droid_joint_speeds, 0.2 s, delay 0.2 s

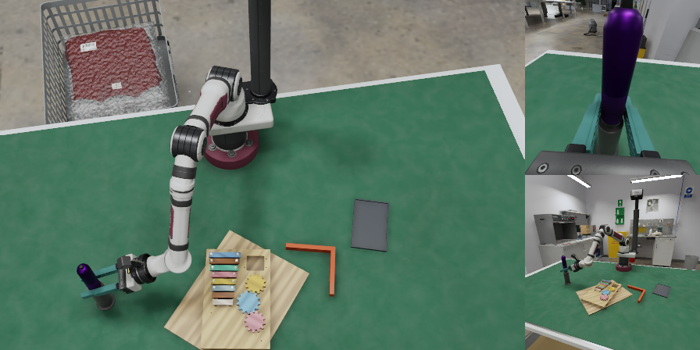R joints 22 59 87 -117 73 -57, 422 -398 121, 0 -94 -34, -100 0 0, 30. Camera 978 -49 1504, -50 7 -87, 16 99 -1

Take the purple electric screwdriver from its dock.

[0.01, -0.10, 0.04, 0.03, -0.01, -0.06, 1.00]
